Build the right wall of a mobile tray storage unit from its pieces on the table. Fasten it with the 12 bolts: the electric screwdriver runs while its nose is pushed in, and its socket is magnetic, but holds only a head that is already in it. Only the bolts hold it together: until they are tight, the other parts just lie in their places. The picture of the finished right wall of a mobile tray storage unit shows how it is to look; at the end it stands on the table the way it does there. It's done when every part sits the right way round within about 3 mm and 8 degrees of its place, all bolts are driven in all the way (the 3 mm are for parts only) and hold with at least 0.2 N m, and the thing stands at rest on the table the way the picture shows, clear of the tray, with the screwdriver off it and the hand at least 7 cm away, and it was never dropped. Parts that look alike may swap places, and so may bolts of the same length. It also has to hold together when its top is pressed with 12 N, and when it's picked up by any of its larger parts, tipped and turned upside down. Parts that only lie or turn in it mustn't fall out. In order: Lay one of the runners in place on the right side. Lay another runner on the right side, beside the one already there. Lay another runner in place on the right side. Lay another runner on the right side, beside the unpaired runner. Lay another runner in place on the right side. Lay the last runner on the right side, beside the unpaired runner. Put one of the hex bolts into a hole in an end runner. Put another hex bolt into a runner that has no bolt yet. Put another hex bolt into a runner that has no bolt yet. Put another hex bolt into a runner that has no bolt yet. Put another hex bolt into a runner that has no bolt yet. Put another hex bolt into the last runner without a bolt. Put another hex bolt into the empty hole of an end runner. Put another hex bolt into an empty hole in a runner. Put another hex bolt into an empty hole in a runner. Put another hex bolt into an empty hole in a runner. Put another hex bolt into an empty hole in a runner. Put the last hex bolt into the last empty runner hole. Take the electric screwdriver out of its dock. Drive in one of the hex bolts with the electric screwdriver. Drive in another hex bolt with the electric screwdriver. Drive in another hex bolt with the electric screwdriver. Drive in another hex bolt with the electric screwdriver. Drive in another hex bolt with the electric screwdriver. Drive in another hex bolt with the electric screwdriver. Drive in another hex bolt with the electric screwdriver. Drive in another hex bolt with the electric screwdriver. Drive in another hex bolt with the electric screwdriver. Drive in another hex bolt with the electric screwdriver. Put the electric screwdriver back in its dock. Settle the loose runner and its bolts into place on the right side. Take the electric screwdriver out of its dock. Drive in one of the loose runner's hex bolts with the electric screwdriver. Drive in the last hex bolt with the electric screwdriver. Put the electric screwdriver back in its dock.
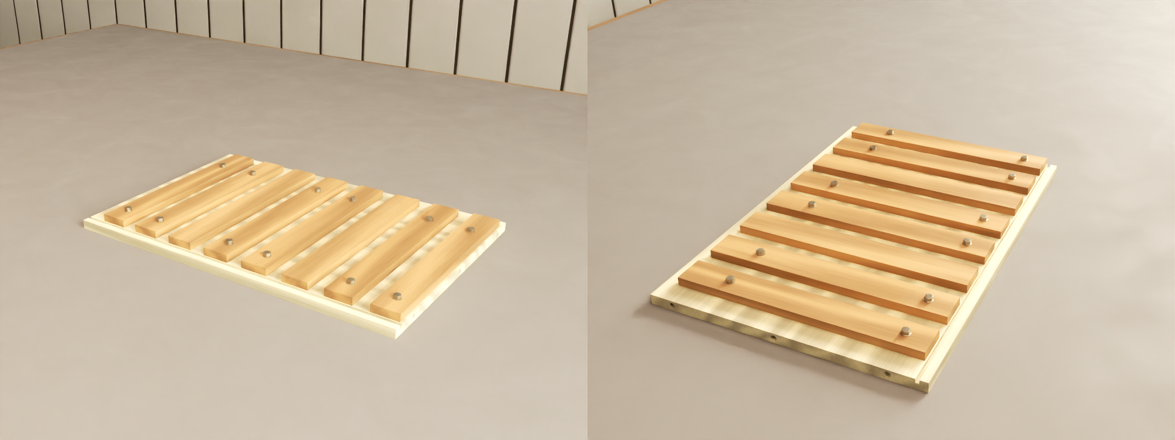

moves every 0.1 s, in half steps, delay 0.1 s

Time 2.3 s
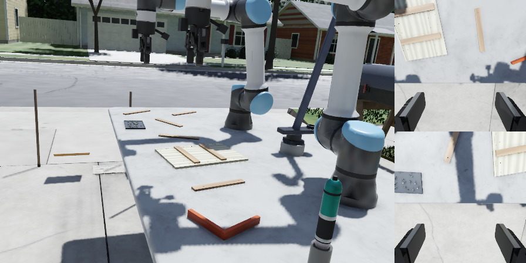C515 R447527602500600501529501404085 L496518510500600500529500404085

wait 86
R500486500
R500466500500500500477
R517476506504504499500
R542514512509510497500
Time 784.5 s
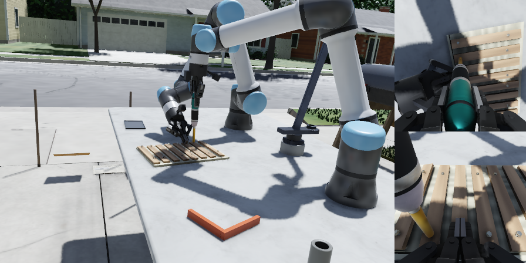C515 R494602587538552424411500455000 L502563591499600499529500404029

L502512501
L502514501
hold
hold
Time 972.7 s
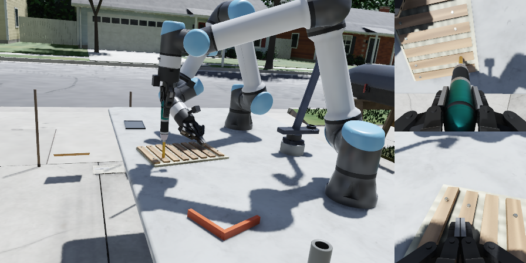C515 R511600575557553438426501433000 L474564541496600499529501404029

R500502500
hold
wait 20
R498502499
R497504501
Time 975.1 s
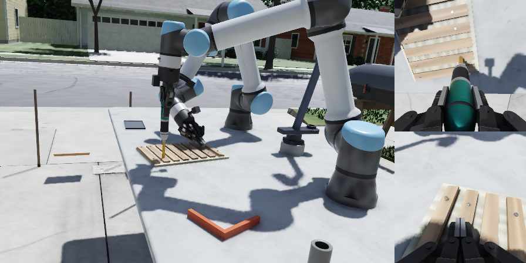C515 R511601575557553438426501433000 L474564541496600500529501404029

R495506503
R497506501
R500504500
R500504500
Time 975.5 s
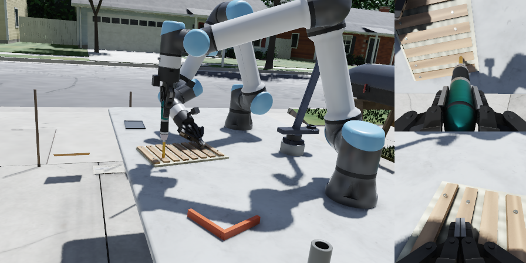C515 R511602575557553438426501433000 L474564541496600500529501404029

hold
R500504500
hold
R500504500
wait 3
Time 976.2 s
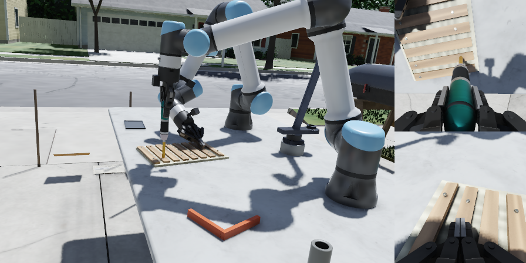C515 R511602575557553437426501433000 L474564541496600499529501404029

hold
hold
hold
hold
R500508500
R500510500
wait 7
R500512500
hold
hold
hold
R500510500
hold
hold
hold
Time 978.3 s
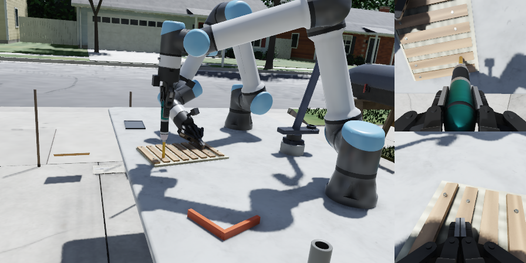C515 R511602575557552437426501433000 L474564541496600499529501404029

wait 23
L502510501
L502504501
L503498499
L503492499
L500488500
